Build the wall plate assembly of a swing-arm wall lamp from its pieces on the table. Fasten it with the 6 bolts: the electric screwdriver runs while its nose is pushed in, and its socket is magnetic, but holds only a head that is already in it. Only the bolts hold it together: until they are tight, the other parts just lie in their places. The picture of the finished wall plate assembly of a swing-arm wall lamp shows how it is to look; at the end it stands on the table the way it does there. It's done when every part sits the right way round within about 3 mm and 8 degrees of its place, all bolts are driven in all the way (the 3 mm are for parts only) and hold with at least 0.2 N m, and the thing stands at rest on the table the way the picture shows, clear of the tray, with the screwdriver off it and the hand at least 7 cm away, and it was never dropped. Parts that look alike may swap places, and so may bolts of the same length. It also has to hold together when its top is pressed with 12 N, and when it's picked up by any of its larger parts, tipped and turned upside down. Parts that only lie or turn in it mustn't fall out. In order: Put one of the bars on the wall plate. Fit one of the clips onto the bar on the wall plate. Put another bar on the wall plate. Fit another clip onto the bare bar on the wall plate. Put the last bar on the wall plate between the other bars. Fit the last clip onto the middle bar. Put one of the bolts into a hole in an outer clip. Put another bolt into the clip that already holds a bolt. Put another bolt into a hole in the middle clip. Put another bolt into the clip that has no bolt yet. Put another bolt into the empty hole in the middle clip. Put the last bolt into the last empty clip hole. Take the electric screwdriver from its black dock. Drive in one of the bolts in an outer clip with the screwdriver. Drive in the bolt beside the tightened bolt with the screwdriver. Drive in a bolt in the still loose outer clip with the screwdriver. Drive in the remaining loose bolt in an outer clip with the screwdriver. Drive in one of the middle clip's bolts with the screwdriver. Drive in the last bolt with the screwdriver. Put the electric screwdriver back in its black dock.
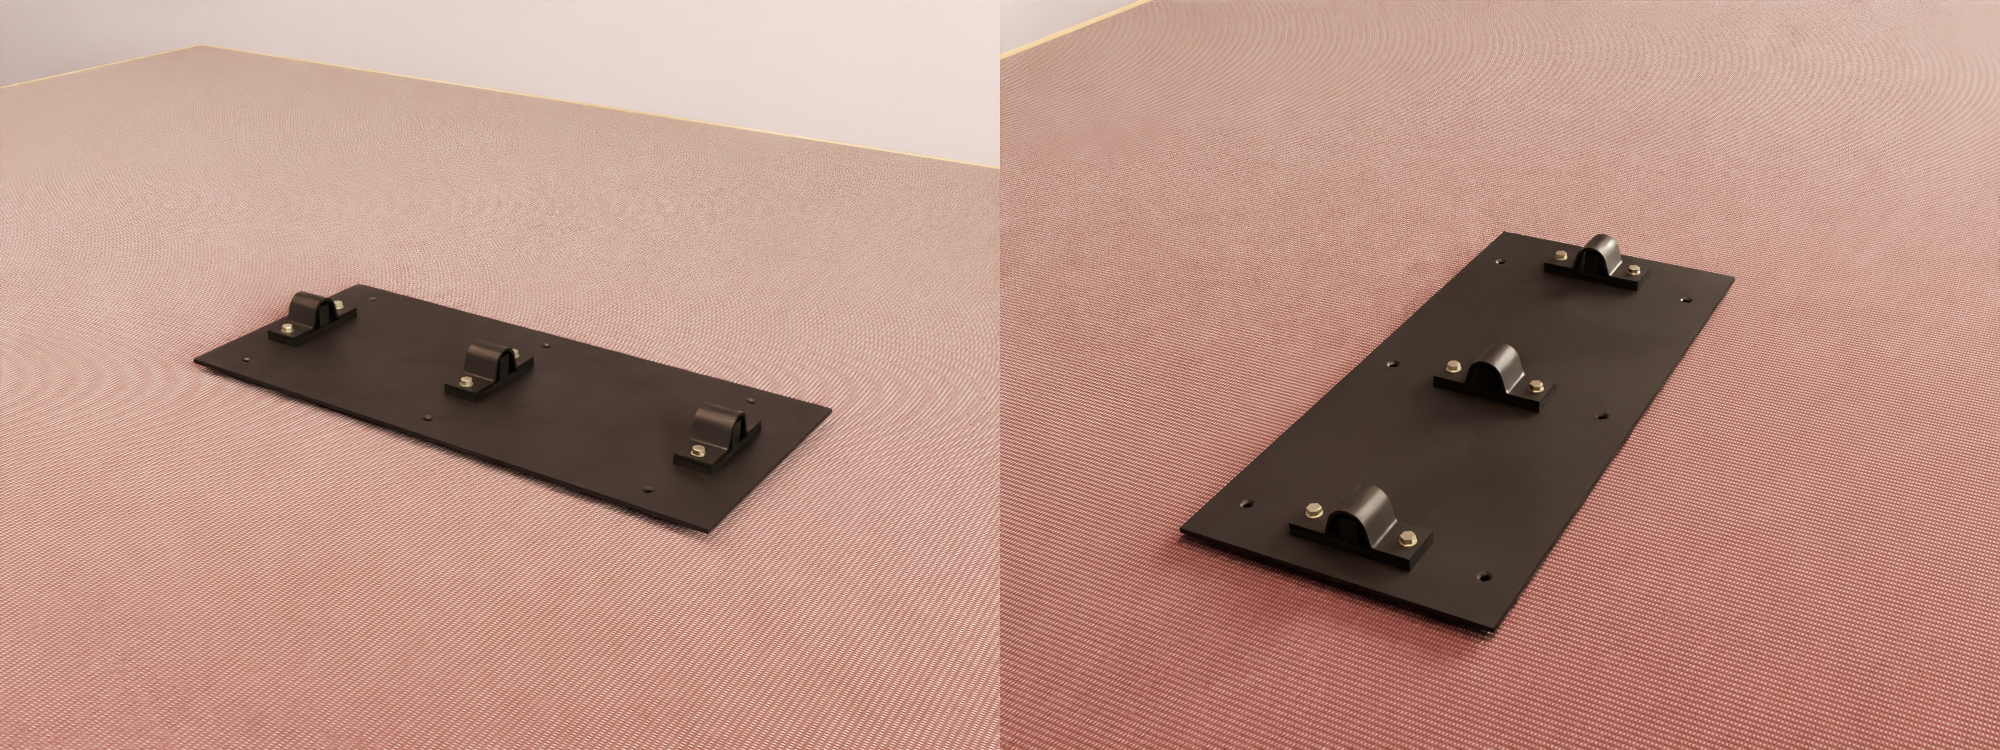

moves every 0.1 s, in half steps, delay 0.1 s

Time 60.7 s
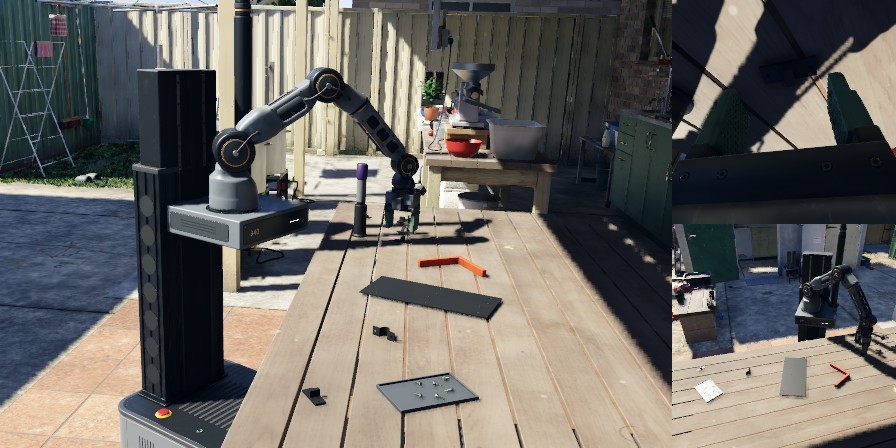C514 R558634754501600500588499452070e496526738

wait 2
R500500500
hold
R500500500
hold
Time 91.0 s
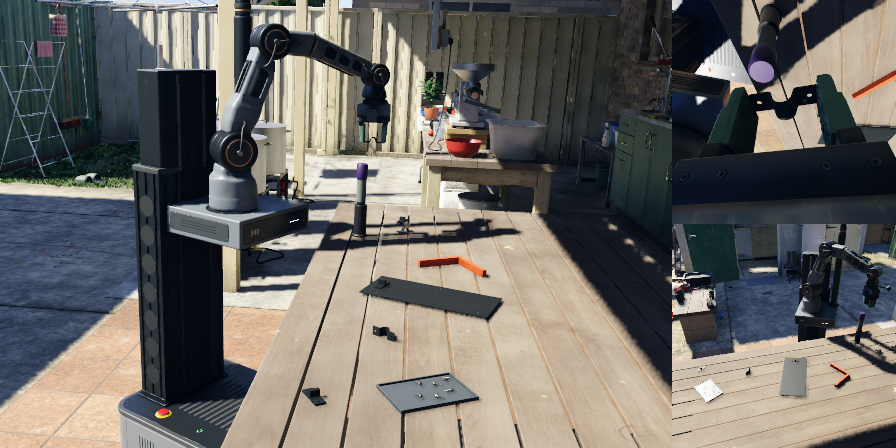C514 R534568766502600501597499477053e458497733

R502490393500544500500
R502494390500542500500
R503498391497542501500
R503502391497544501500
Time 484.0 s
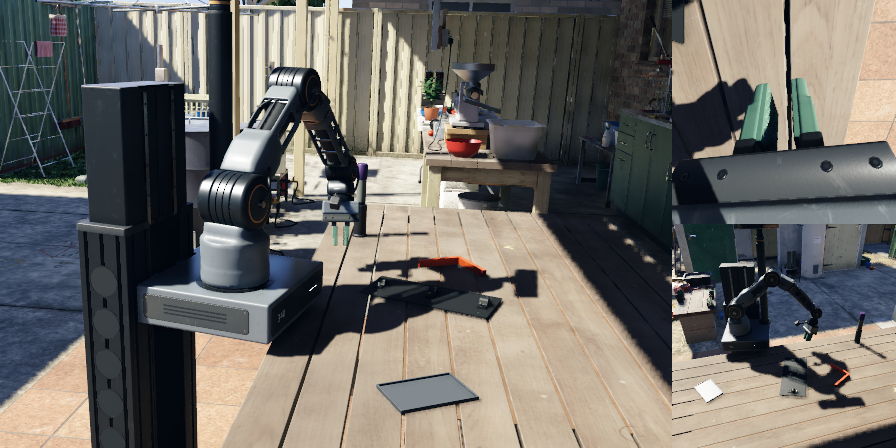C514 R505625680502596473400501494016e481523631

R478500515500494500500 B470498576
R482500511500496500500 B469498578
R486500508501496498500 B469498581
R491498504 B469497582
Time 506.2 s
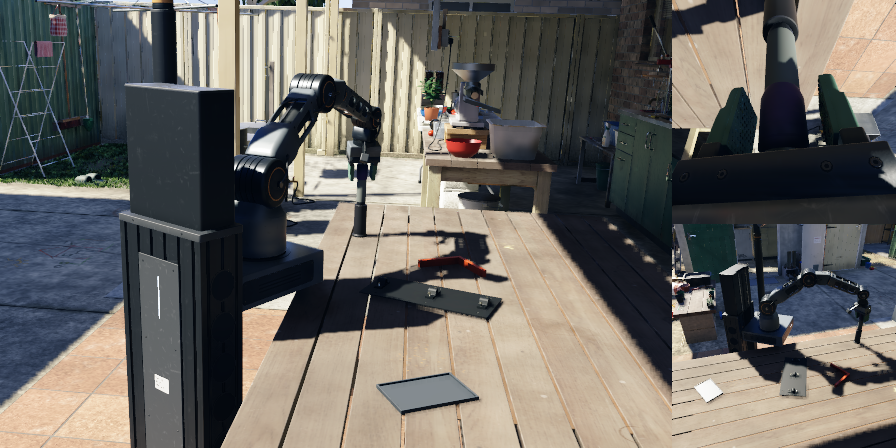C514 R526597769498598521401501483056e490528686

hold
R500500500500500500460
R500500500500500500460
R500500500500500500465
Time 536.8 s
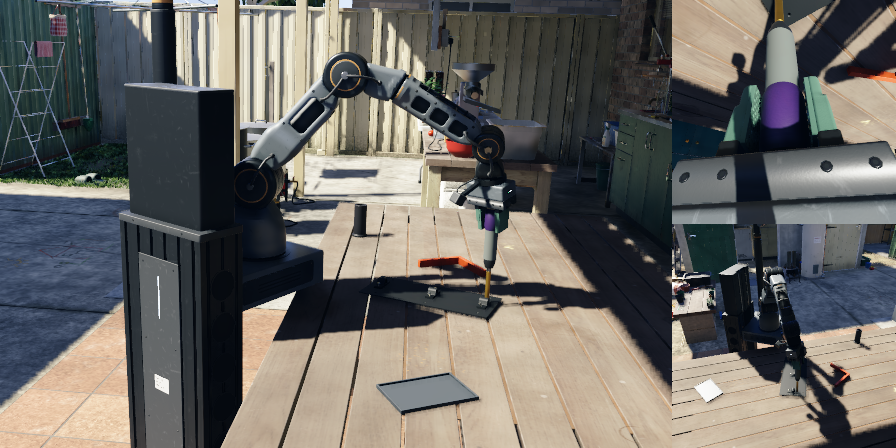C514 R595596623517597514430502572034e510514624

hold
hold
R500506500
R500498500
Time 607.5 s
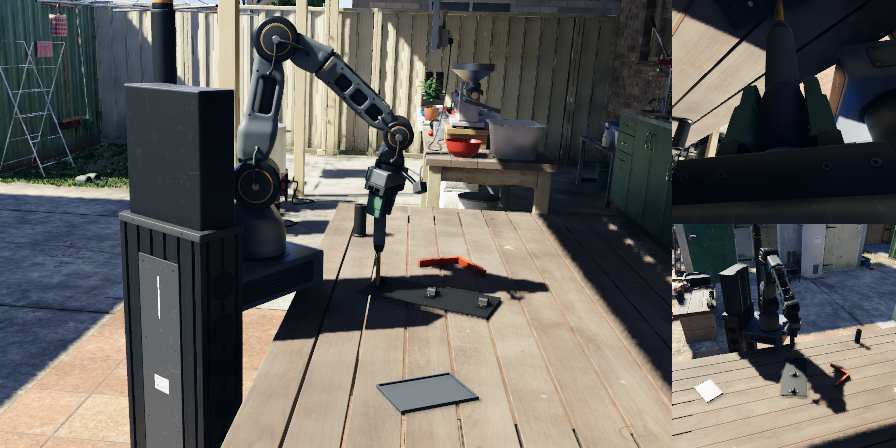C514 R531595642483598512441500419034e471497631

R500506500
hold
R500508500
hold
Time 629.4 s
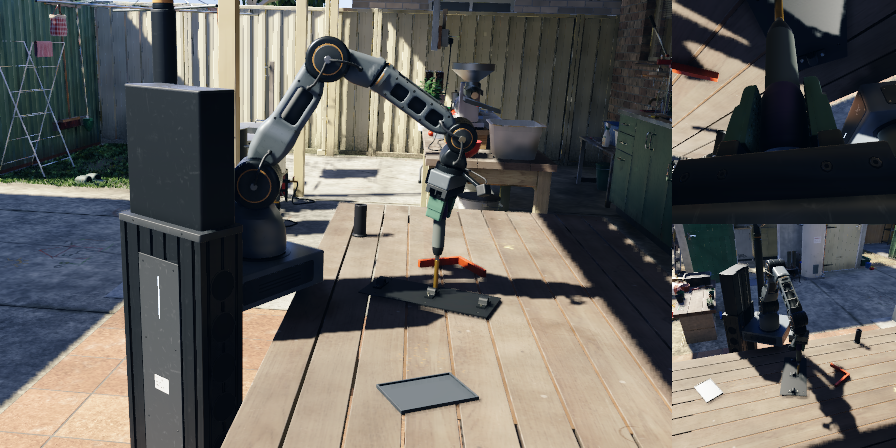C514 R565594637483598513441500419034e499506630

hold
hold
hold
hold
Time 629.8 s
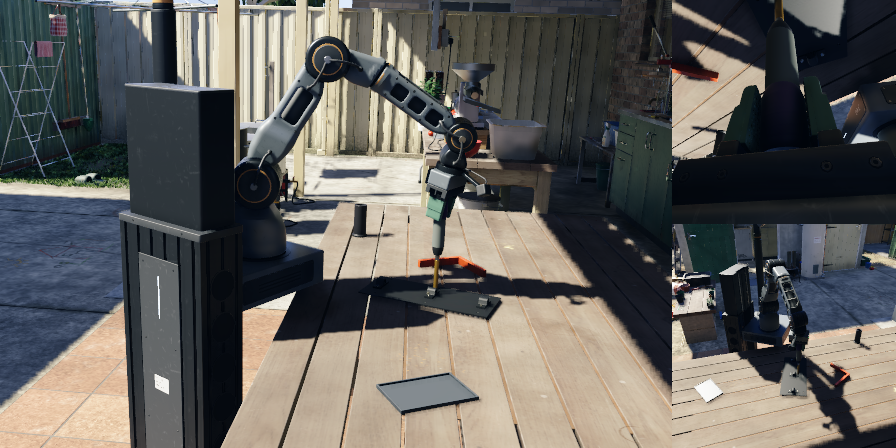C514 R565594637483598513441500419034e499506630

hold
hold
hold
hold
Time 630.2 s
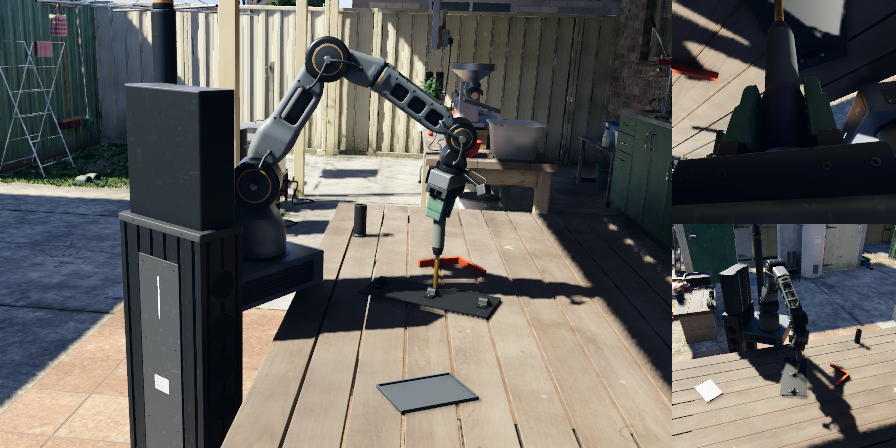C514 R565594637483598513441500419034e499506630

hold
hold
hold
hold
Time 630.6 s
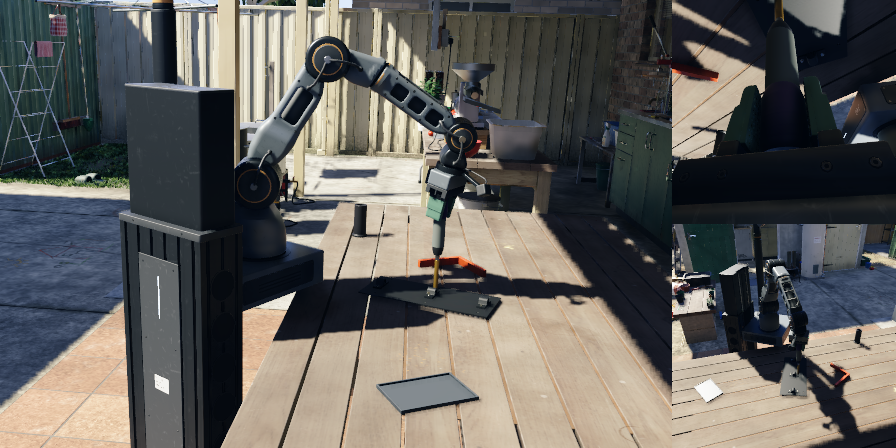C514 R565594637483598513441500419034e499506630

hold
hold
hold
hold
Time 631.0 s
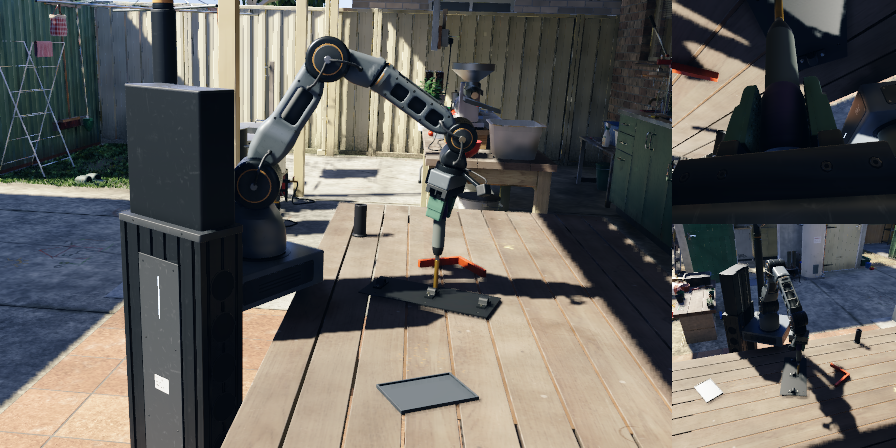C514 R565594637483598513441500419034e499506630

hold
hold
hold
R501500498
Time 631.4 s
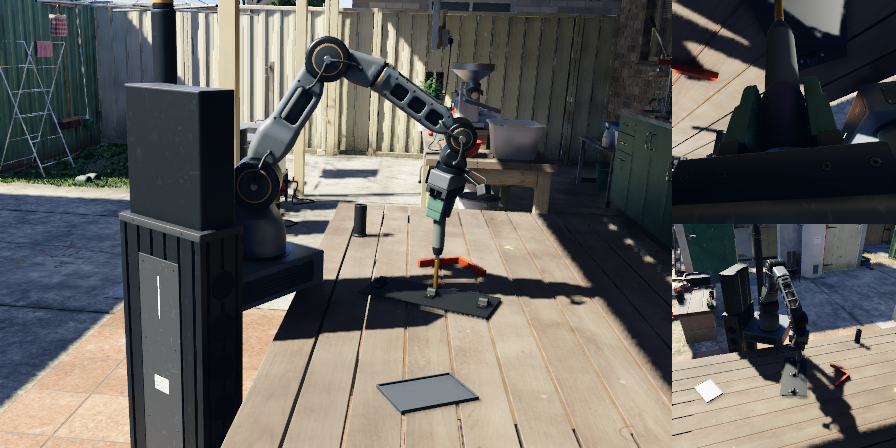C514 R565594637483598513441500419034e499506630

R501506498
R500508500
R500510500
hold
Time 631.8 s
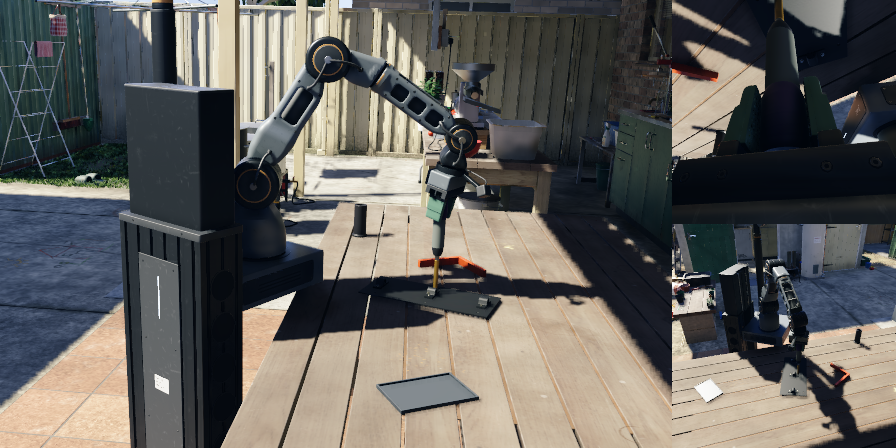C514 R565594637483598513441500419034e499506630

hold
R501508498
hold
R500508500
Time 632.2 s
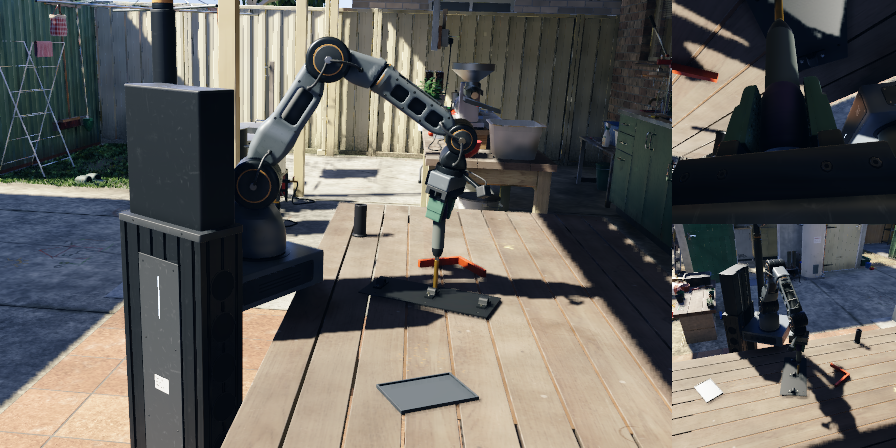C514 R565595637483598513441500419034e499506630

R500508500
hold
R501510498
hold
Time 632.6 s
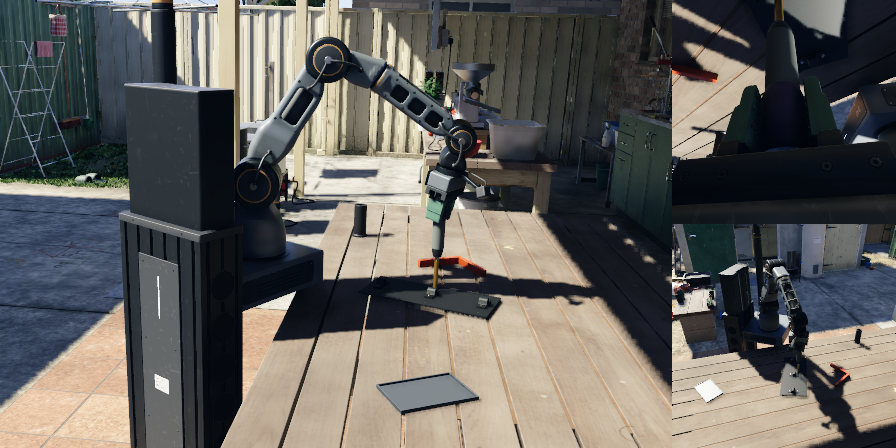C514 R565595637483598513441500419034e500506630

hold
hold
R500508500
hold
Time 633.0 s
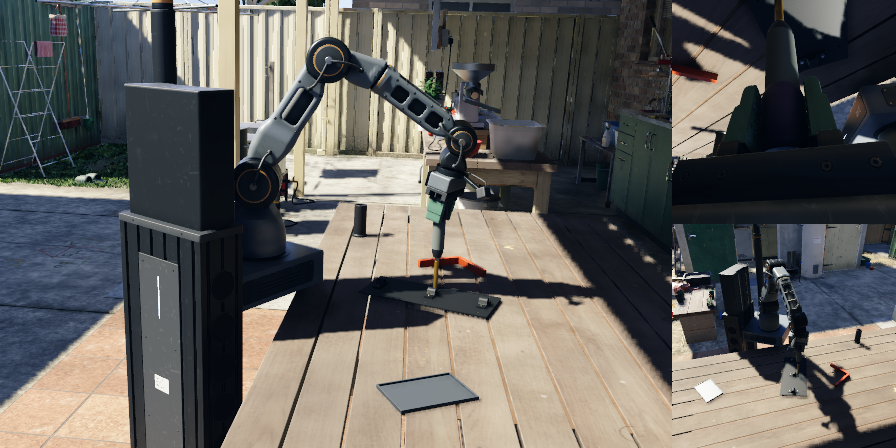C514 R565595637483598513441500419034e500507630

R500510500
hold
hold
hold
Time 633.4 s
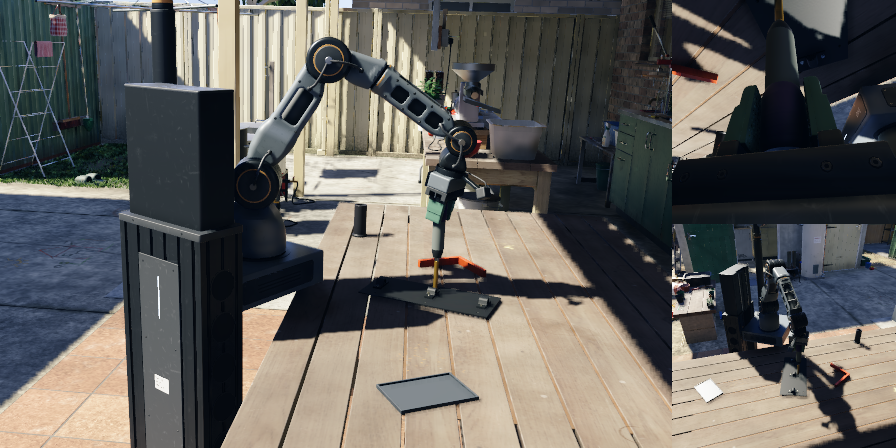C514 R565596637483598513441500419034e500507630

hold
hold
hold
hold
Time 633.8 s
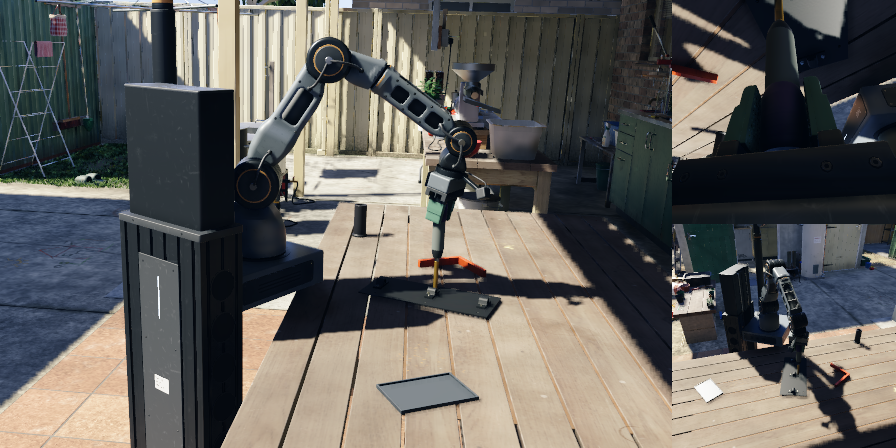C514 R565596637483598513441500419034e500507630

R500510500
hold
hold
hold
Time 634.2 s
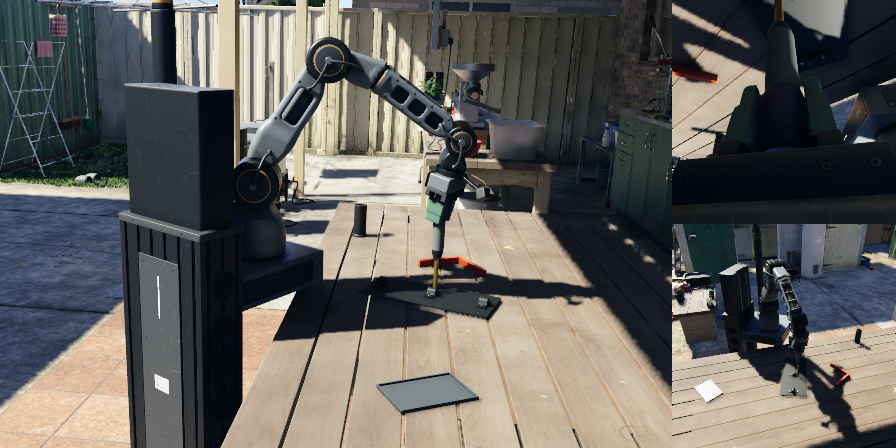C514 R565596637483598513441500419034e500507630

hold
hold
hold
R501510498
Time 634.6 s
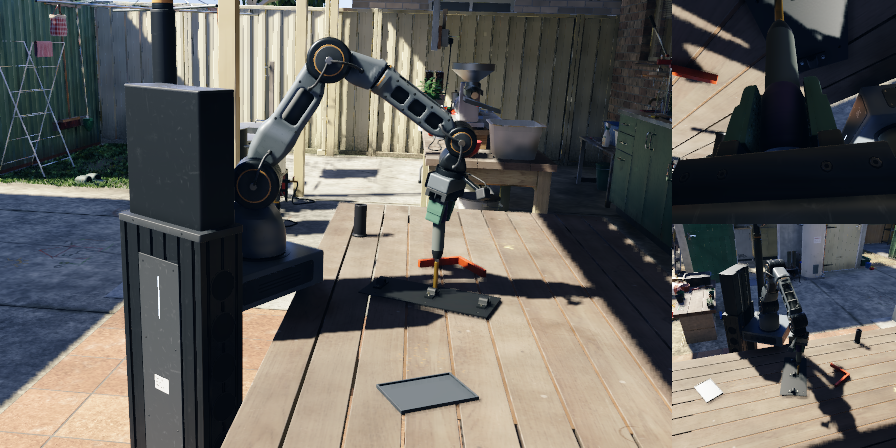C514 R565596637483598513441500419034e500507630

hold
hold
hold
hold
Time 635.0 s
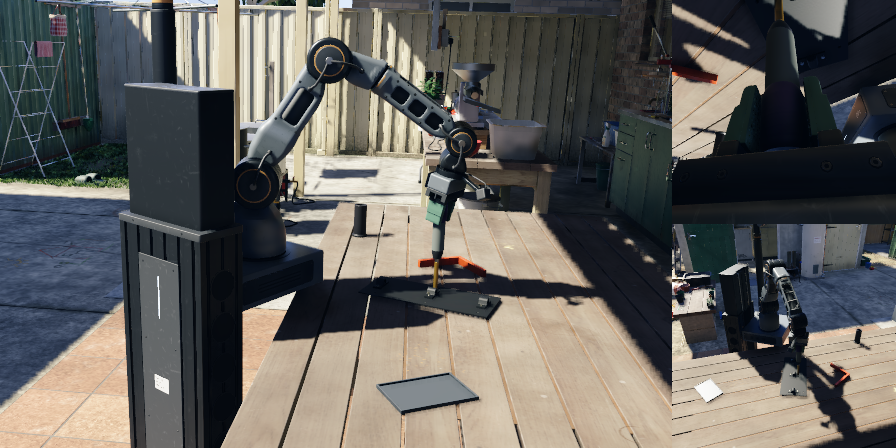C514 R565596637483598513441500419034e500507630

hold
hold
R500510500
hold
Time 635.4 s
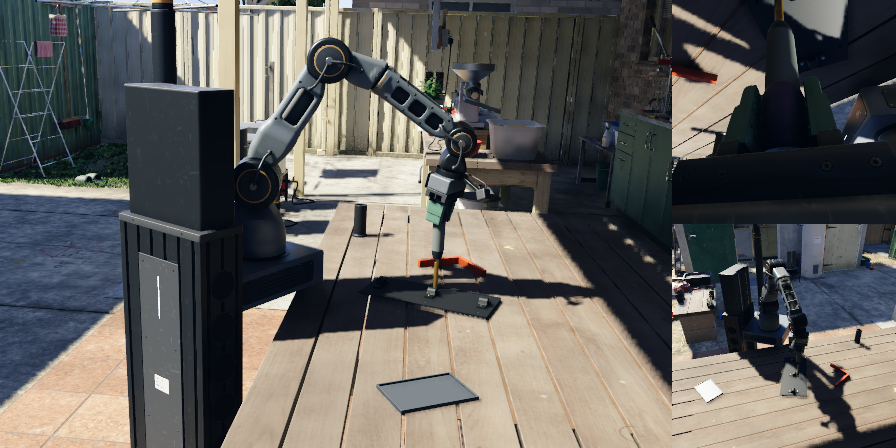C514 R565596637483598513441500419034e500507630

R500510500498502499500
hold
hold
R500508500
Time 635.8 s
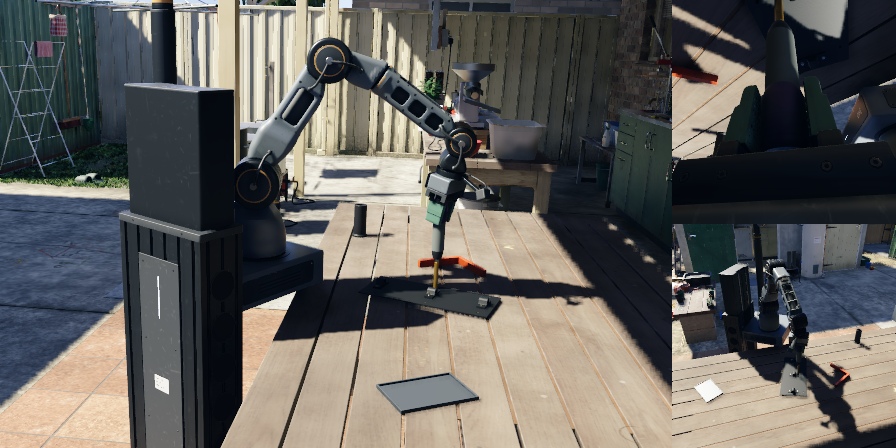C514 R565596637483598513441500419034e500507630

hold
hold
R500510500499502497500
hold
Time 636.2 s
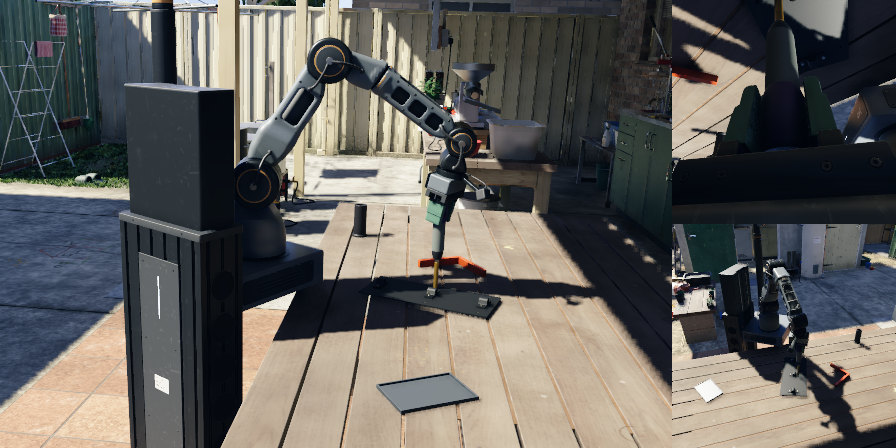C514 R565596637483598513441500420034e500507630

R501510498
hold
hold
hold
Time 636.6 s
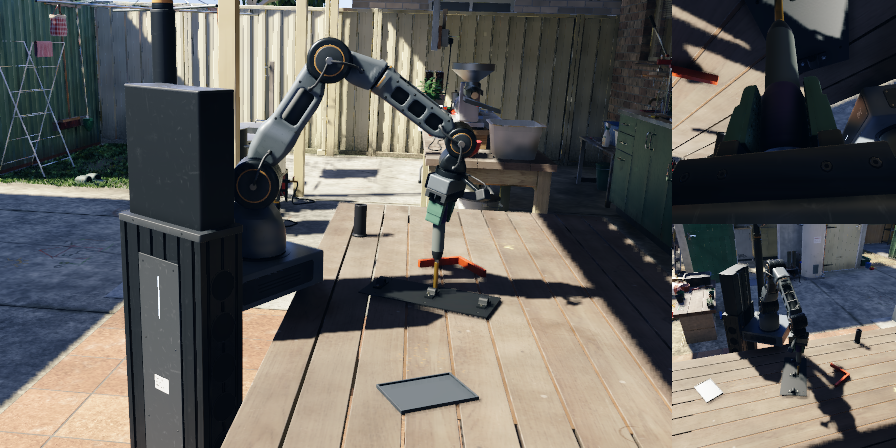C514 R565596637483598513441501420034e500507630

hold
hold
hold
hold
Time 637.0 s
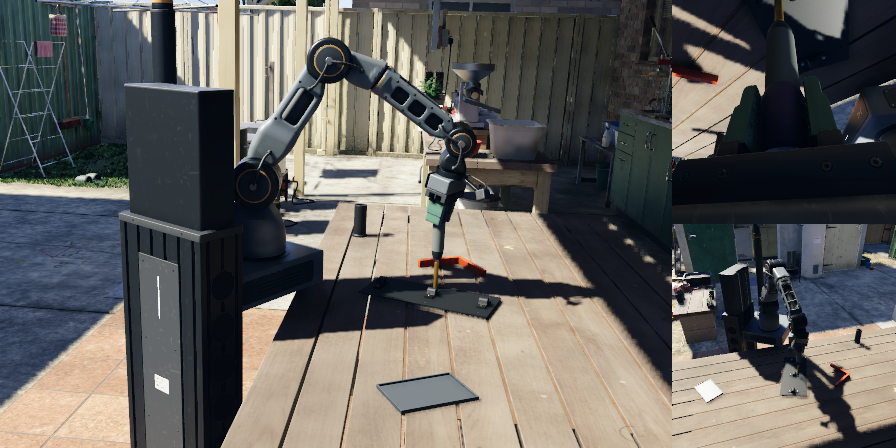C514 R565596637483598513441501420034e500507630

hold
hold
hold
hold
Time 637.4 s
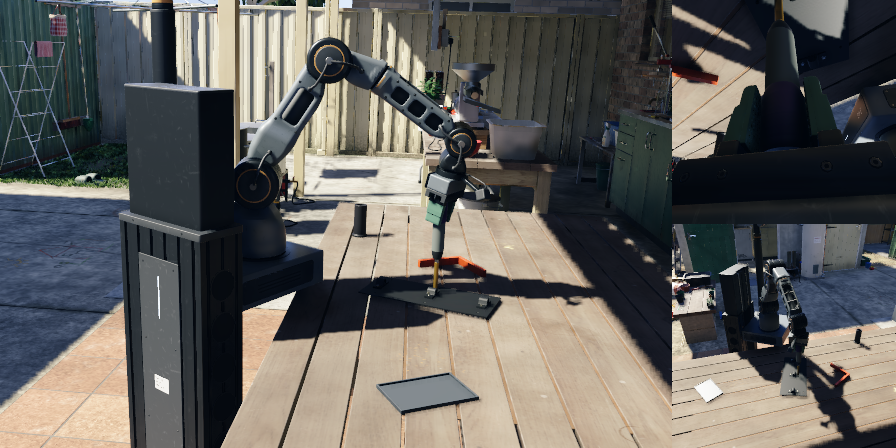C514 R565596637483598513441501420034e500507630

hold
R500506500
R500498500
R502492497500500500500
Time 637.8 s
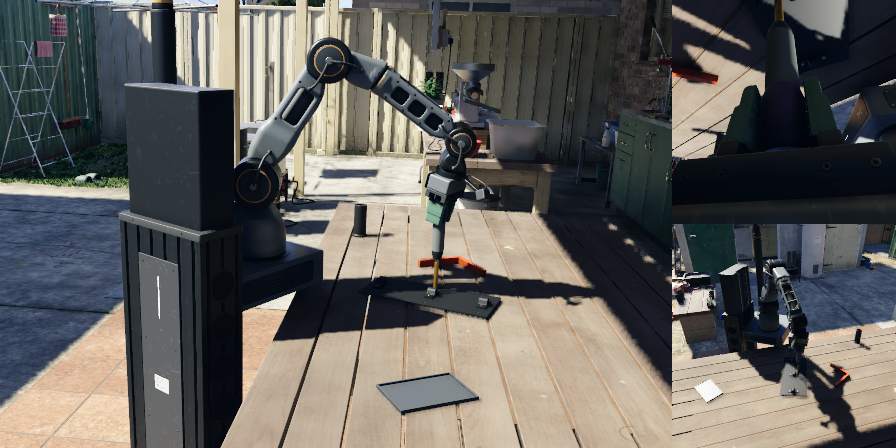C514 R565596637483598513441501420034e500507630

R505494487508500502500
R511498477513500505500
R514498471517500507500
R515498470518502508500
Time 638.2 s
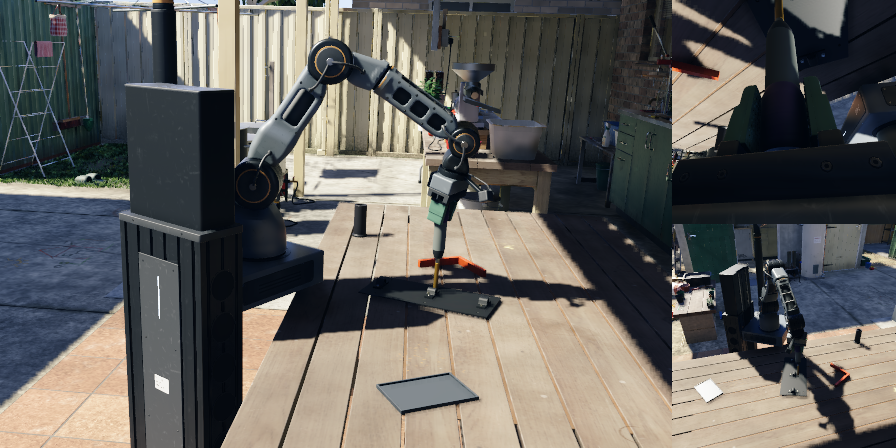C514 R566595634481596519441504420034e501508628

R514500469517502507500
R513502470518500506500
R512504472515500506500
R513506473515500506500
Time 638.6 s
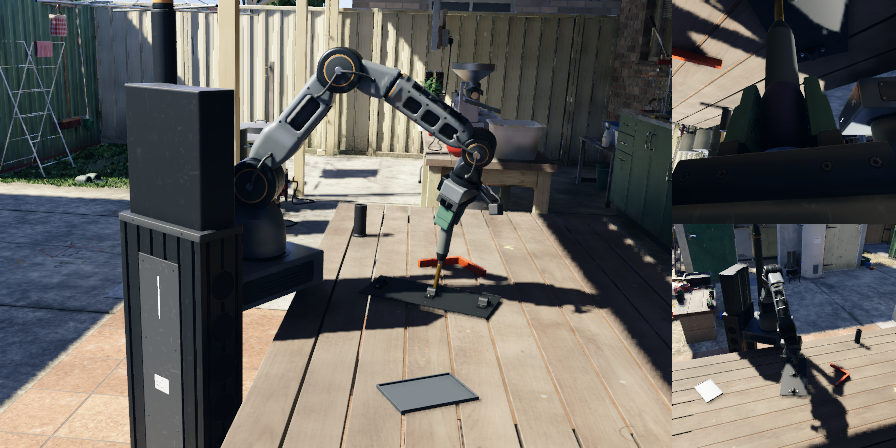C514 R569596628475591532440511421034e507512623

R512504472513500505500
R511502474511500504500
R509500477510500503500
R506498485507500504500
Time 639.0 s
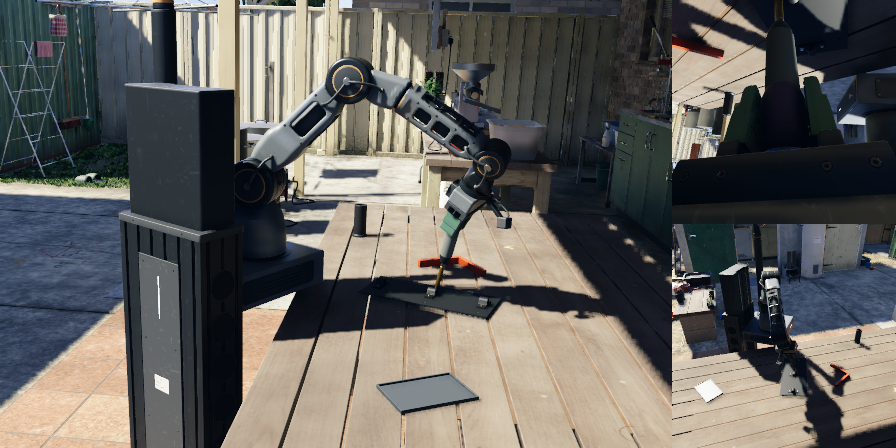C514 R572597622470586542439517422034e513517618

R504498493505500503500
R501498498
hold
hold
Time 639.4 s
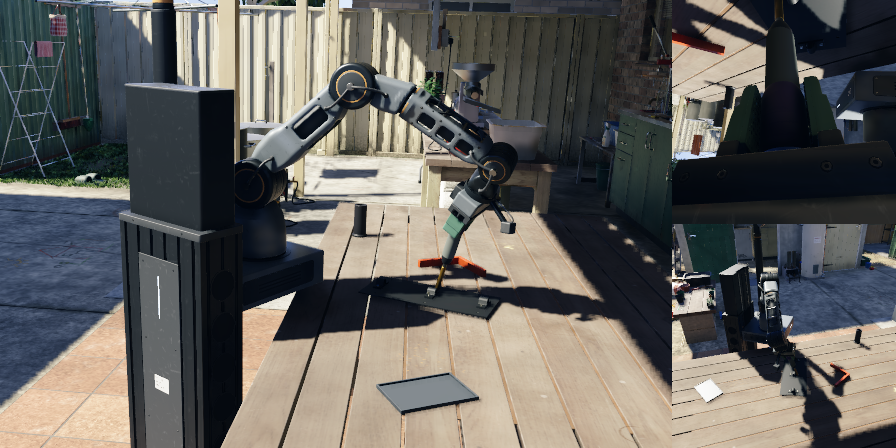C514 R573597620469584545439519423034e514519617

R500498500502500501500
hold
hold
hold
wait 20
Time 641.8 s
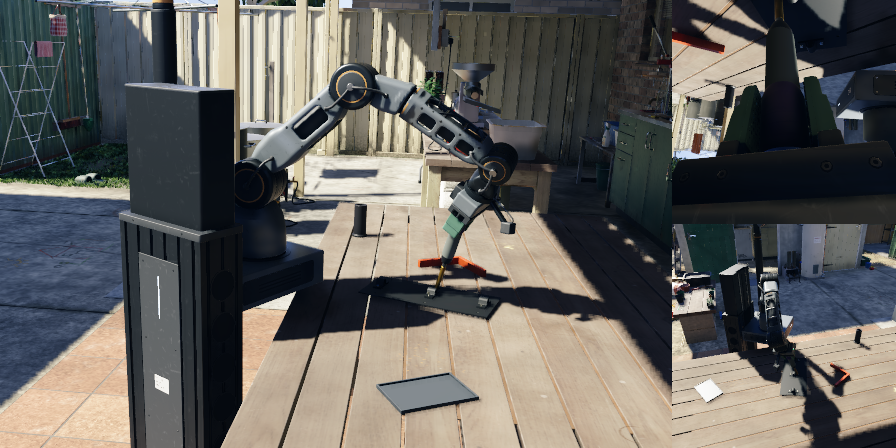C514 R573597620468583546439519423034e514519616

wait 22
R500496500
R499488502
R494476503495494497500
R483458509484482488500
R471452518472470481500
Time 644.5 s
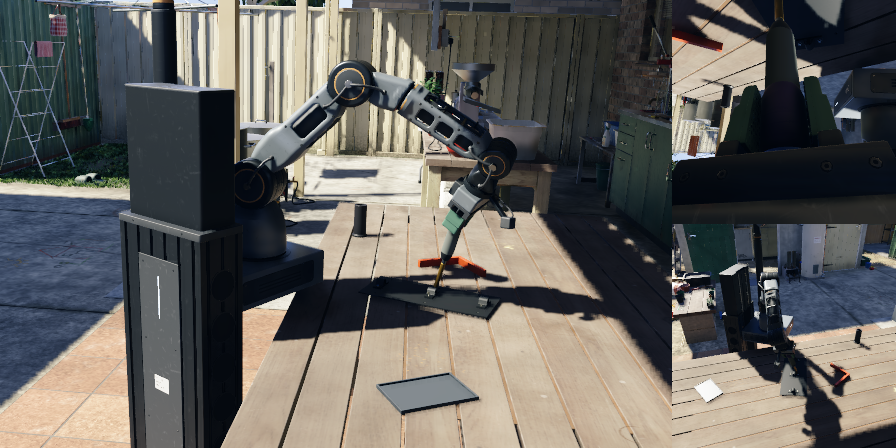C514 R572594621469585542442518421034e513518617

R459462527461460475500
R457482526461460475500
R470500520473470482500
R486510508485484489500
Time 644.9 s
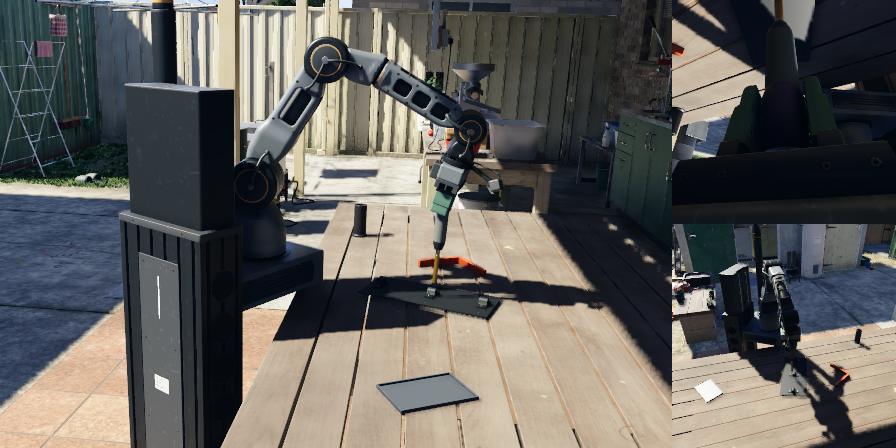C514 R564588626478597511467503406034e499506626

R498508503
hold
R500498500
hold
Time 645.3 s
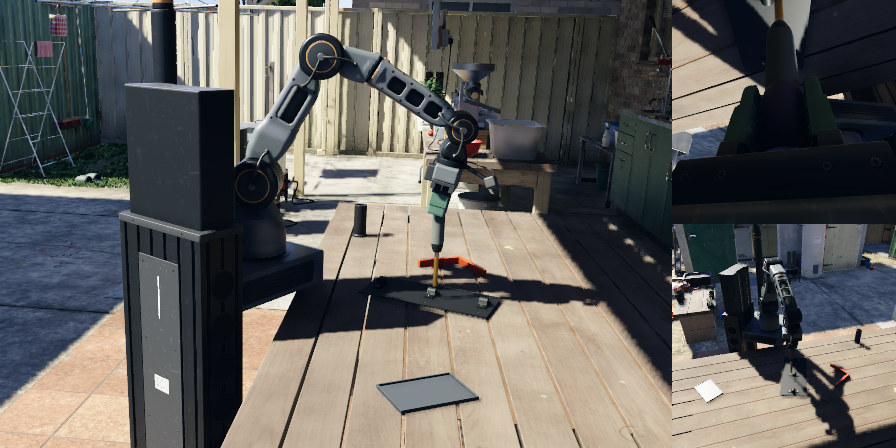C514 R563589626480598506471500404034e496505628

hold
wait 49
R497500501
R488506505500498500500
R479514509
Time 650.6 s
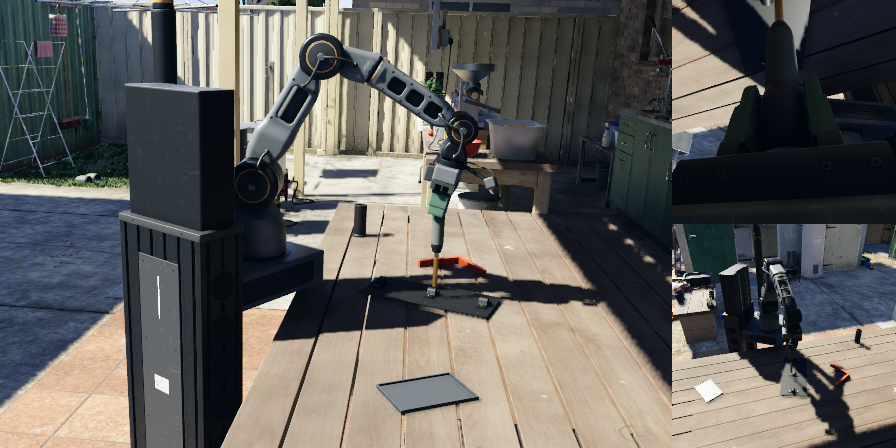C514 R563590626480598506471500404034e496505628

R483512506
R492508502
hold
hold
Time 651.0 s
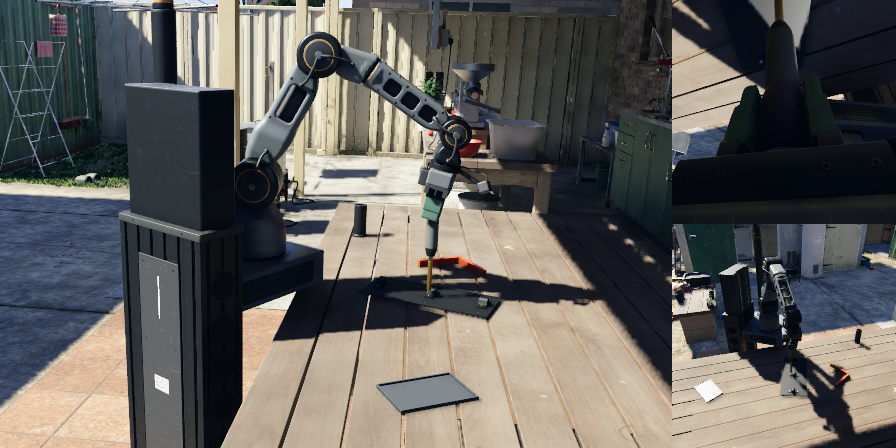C514 R560592627480598506472500404034e495504628

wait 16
R498500499
R497502498
R497504498
R497506501
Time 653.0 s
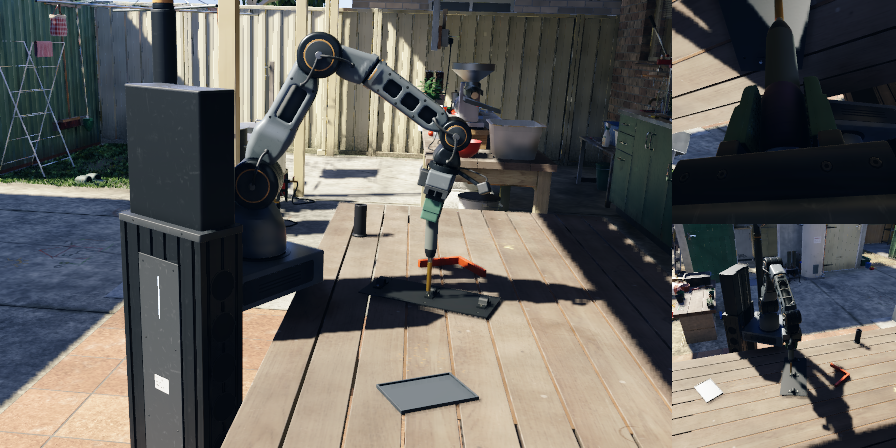C514 R559593627480598506472500404034e495504628

hold
R500504500
R500506500
hold
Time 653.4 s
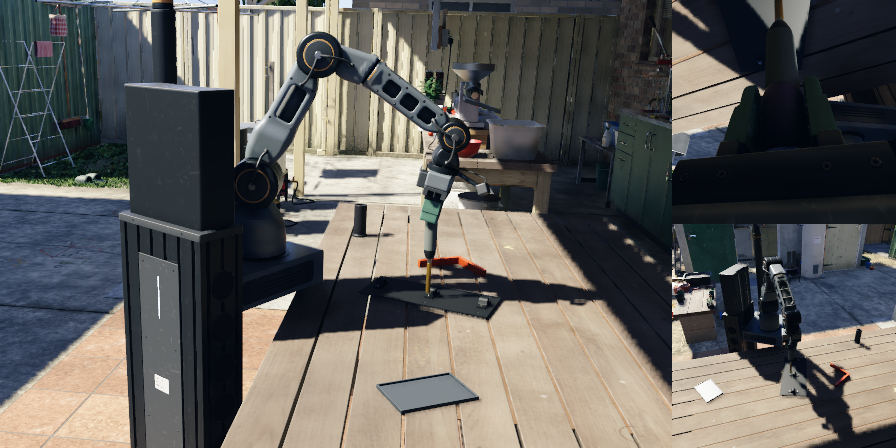C514 R559593627480598506472500404034e495504628

R501504498
hold
R502502497
R502502497
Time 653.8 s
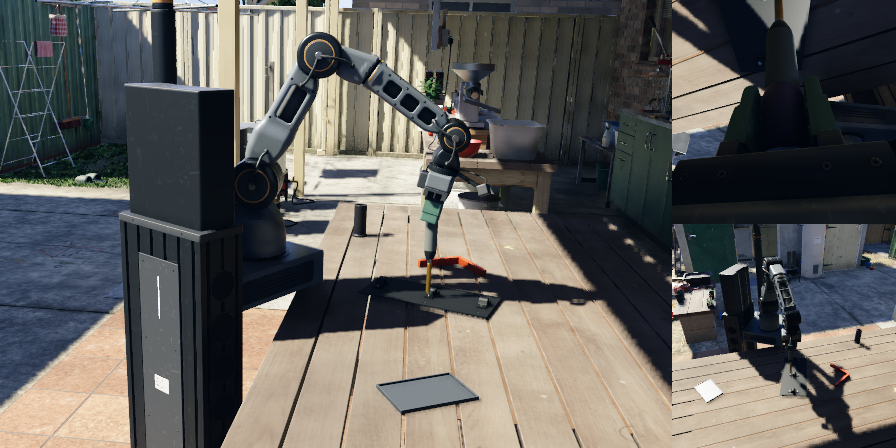C514 R559594627480598506472500404034e495504628

R502502497
hold
R501498498498498499500
R500498500
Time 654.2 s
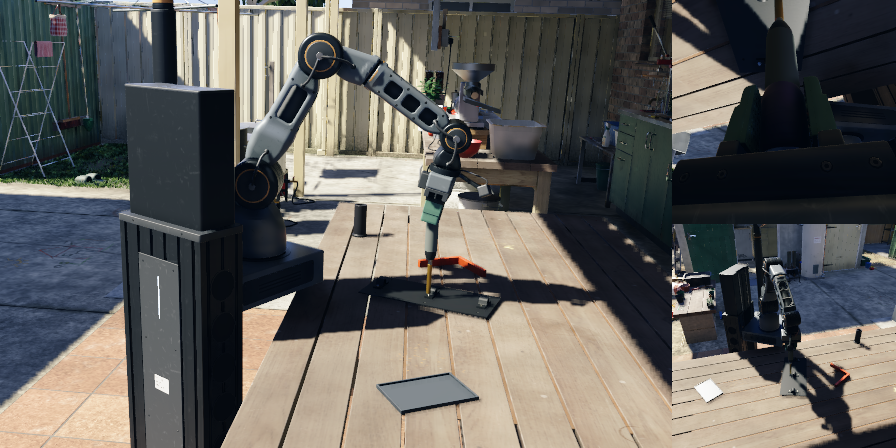C514 R560594627480598506472500404034e496504628

hold
hold
hold
hold
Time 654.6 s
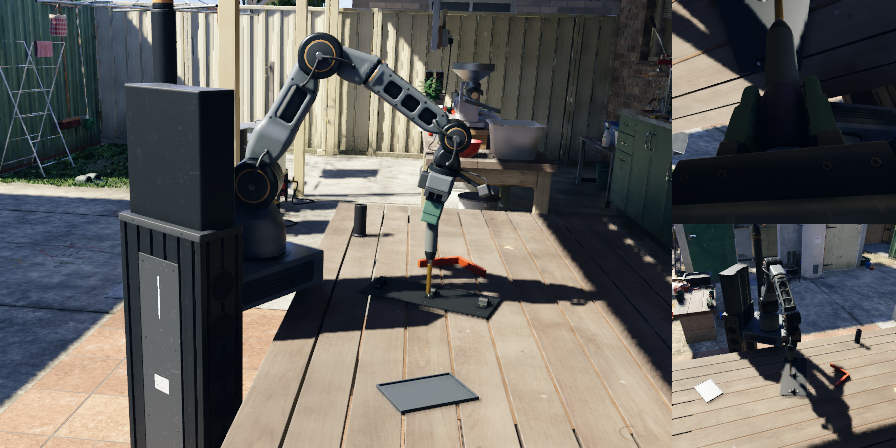C514 R559594627480598506473500404034e496504628

hold
hold
hold
hold
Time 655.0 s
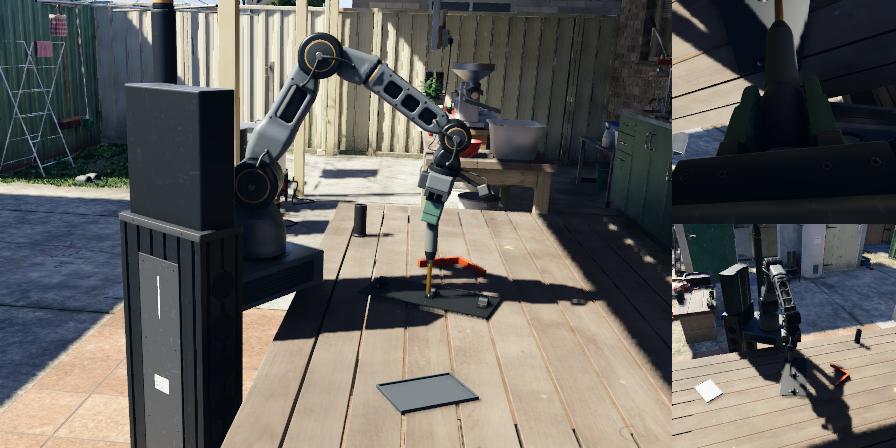C514 R560594627480598506473500404034e496504628

hold
hold
hold
hold
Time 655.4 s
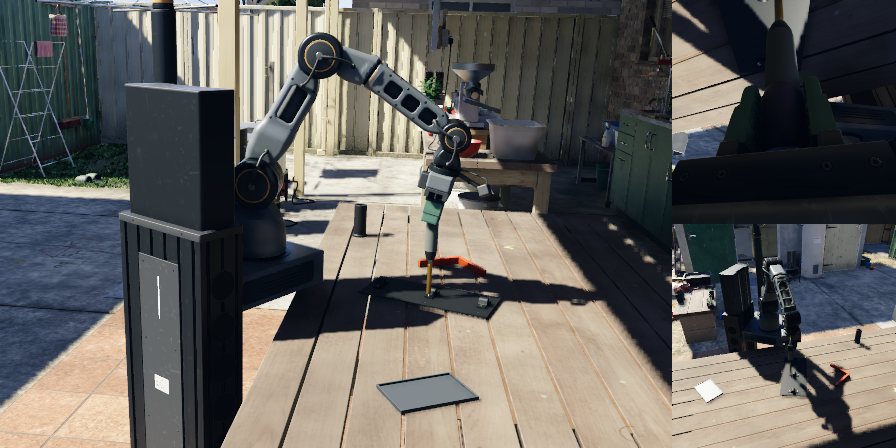C514 R560594627480598506473500404034e496504628

hold
hold
hold
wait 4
R503500499
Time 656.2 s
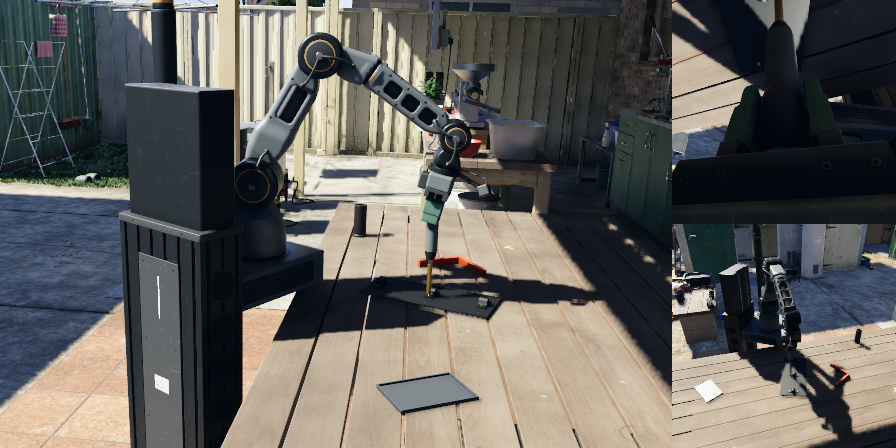C514 R560594627480598506473500404034e496504628

hold
hold
R500498500
hold
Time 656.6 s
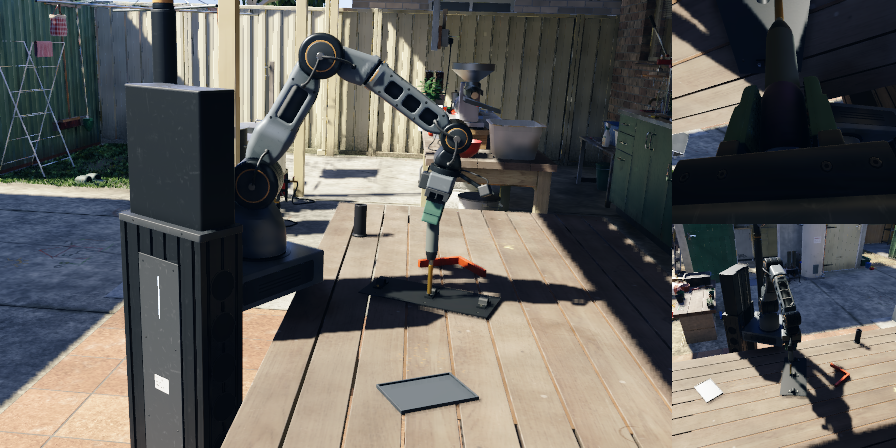C514 R560594627480598506473500404034e496504628

hold
hold
hold
hold
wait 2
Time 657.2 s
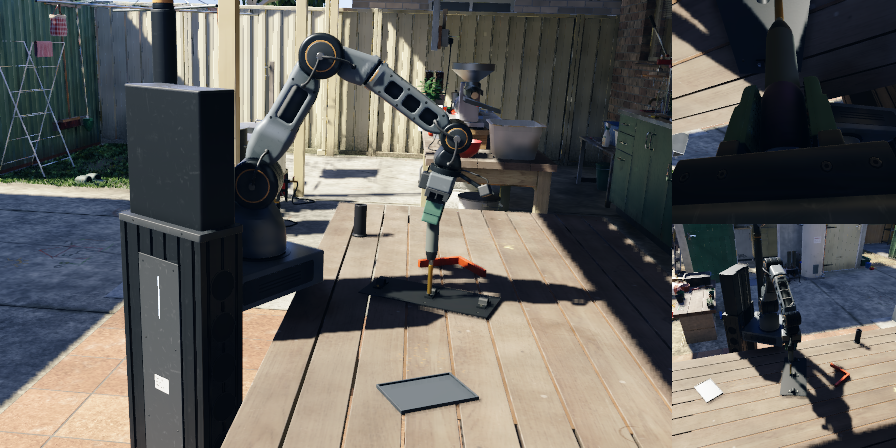C514 R560594627480598506473500404034e496504628

hold
hold
hold
hold
hold
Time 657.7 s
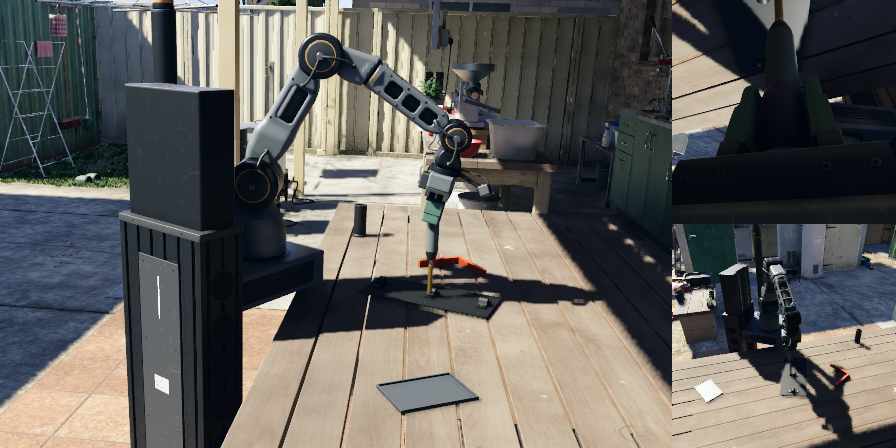C514 R560594627480598506473500404034e496504628

hold
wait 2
R500502500
R500506500
R500510500
